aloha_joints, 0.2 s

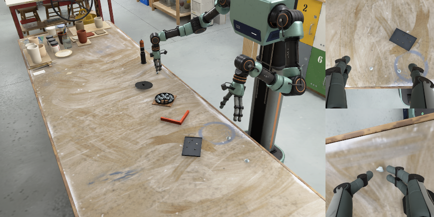R joints 11 46 60 46 -80 -103, 420 -604 47, 0 0 -100, 15 99 0, 29, tips 0 -24 145, 12 23 146, -12 23 147. L joints 12 30 120 25 -108 92, 503 358 257, 36 10 -93, -14 -98 -16, 126, tips 0 75 145, 12 -74 147, -12 -74 147. Torso joints 781. Base. Camera 1275 1287 1108, -35 -75 -57, -89 46 -6
[0.209, 0.530, 2.086, 0.444, -1.877, 1.610, 1.00, 0.000, 0.075, 0.145, 0.012, -0.074, 0.147, -0.012, -0.074, 0.147, 0.190, 0.810, 1.046, 0.804, -1.394, -1.798, 0.23, 0.000, -0.024, 0.145, 0.012, 0.023, 0.146, -0.012, 0.023, 0.147, 0.781, 0.000, 0.000, 0.000]

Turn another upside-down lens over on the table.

[0.209, 0.530, 2.086, 0.443, -1.877, 1.610, 1.00, 0.000, 0.075, 0.145, 0.012, -0.074, 0.147, -0.012, -0.074, 0.147, 0.190, 0.799, 1.031, 0.797, -1.379, -1.805, 0.23, 0.000, -0.024, 0.145, 0.012, 0.022, 0.147, -0.012, 0.023, 0.147, 0.781, 0.000, 0.000, 0.000]
